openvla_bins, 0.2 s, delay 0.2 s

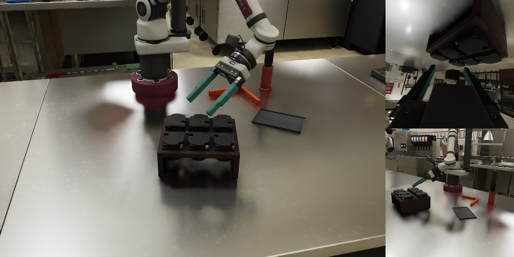R 21 -63 882, -69 72 -11, 58 46 -67, 72. Camera 531, 1 -86 -51

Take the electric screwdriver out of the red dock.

152 107 150 149 142 111 229
